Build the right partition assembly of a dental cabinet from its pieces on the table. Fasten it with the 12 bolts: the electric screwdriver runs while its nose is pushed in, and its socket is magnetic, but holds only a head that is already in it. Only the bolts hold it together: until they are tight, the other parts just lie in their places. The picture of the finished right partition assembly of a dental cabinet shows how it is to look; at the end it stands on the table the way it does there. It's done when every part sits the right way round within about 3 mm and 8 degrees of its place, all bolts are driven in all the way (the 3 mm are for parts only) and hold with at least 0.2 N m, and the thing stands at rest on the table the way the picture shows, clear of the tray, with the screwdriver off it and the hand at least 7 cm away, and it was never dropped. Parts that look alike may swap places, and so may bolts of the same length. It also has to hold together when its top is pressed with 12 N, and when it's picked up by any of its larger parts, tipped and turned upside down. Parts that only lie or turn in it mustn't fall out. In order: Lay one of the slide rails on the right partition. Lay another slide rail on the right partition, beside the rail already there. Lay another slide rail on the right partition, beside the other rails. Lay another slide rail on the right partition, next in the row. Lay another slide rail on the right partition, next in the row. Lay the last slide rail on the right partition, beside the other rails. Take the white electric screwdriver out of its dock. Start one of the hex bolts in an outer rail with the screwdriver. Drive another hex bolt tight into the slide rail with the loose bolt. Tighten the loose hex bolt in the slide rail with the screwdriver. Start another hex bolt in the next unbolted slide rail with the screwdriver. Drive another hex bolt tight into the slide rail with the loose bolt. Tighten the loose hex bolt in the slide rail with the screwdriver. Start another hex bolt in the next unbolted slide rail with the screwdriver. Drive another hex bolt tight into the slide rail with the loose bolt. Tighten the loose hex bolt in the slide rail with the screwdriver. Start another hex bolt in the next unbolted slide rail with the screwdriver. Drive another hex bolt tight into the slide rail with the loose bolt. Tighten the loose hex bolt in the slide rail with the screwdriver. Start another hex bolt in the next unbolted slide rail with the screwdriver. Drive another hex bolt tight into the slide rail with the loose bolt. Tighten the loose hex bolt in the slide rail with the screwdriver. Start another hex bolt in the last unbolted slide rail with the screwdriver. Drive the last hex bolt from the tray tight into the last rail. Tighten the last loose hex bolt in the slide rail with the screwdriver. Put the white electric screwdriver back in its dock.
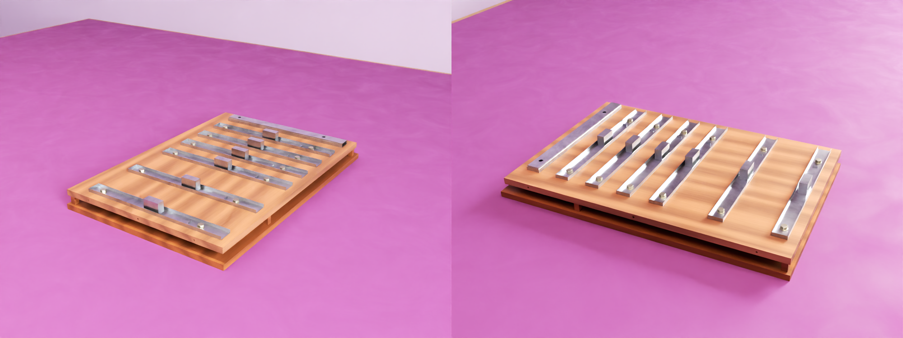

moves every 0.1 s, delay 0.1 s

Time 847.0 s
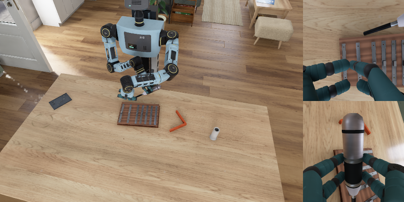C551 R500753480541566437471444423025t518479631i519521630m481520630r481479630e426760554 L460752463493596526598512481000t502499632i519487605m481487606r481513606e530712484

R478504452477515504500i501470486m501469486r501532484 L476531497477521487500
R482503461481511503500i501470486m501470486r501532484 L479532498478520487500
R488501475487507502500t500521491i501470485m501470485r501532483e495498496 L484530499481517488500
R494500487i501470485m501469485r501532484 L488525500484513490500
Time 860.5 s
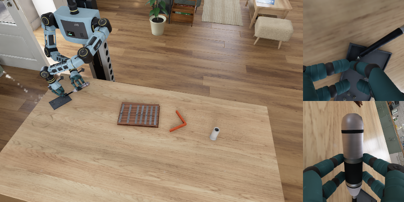C551 R364774511541544420474421444025t518479631i519521630m481521630r481479630e282760604 L325789502521596484582474450000t501500632i519487605m481487606r481513606e383720536

Ri501470486m501469485r501531484
R500500499i501470486m501469485r501531484
Ri501470486m501469485r501531484
Ri501470486m501469485r501531484
Ri501470486m501469485r501531484
Ri501470486m501469485r501531484
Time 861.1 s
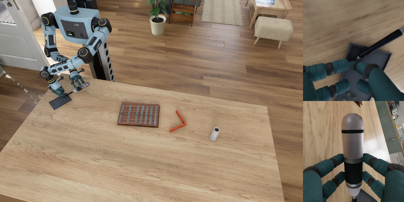C551 R363774510541544420474421444025t518479631i519521630m481521630r481479630e282760603 L325789502521596484582474450000t501500632i519487605m481487606r481513606e383720536

Ri501470486m501469485r501531484
Ri501470486m501469485r501531484
Ri501470486m501469485r501531484
Ri501470486m501469485r501531484
Ri501470486m501469485r501531484
R499499500i501470486m501469485r501531484
Ri501470486m501469485r501531484
R498500499i501470486m501469485r501531484
R498500499i501470486m501469485r501531484
R497500499i501470486m501469485r501531484
Ri501470486m501469485r501531484
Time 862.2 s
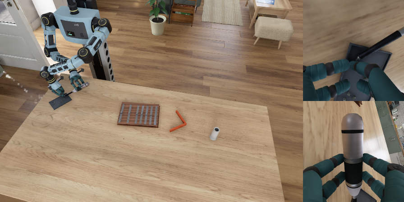C551 R363774510541544420474421444025t518479631i519521630m481521630r481479630e282760603 L325789502521596484582474450000t501500632i519487605m481487606r481513606e383720536

R497499499i501470486m501469485r501531484
Rm501469485r501531484
R497500500m501469485r501531484
R498500500m501469485r501531484e496498498
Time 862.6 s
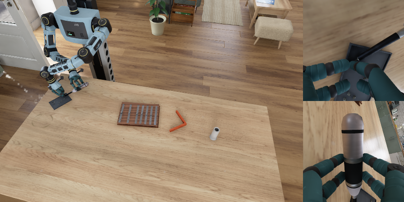C551 R362774510541544420474421444025t518479631i519521630m481521630r481479630e281759603 L325789502521596484582474450000t501500632i519487605m481487606r481513606e383720536

R498500500m501469485r501531484
R498500499m501469485r501531484
R497500500m501469485r501531484
R498500500
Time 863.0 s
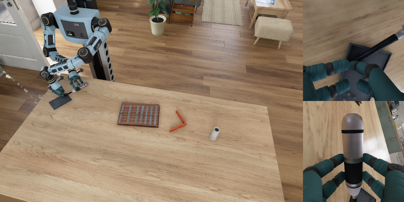C551 R361774510541543420474421444025t518479631i519521630m481521630r481479630e280759603 L325789502521596484582474450000t501500632i519487605m481487606r481513606e383720536

R499499500
R501498500
R502496500 L501504500
R503493501 L501501500
R504491501 L500497500
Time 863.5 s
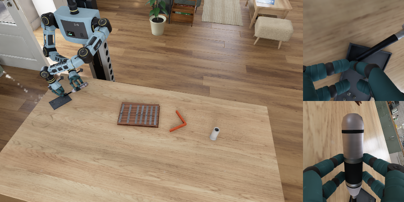C551 R361774510541544420474422444025t518479631i519521630m481521630r481479630e280759603 L325789502521596484582474450000t501500632i519487605m481487606r481513606e383720536

R505488502 L500493499500500500500
R505488502 L500491500
R504491503
hold
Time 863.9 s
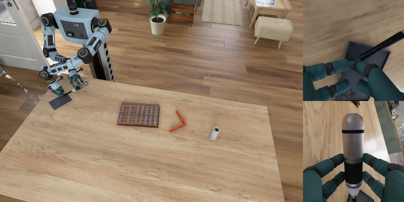C551 R362771510541544420473422444025t518479631i519521630m481521630r481479630e281759602 L325788501521596485582474449000t501499632i519487605m481487606r481513606e383719536

Lt500501500
Ri500470485
hold
hold
hold
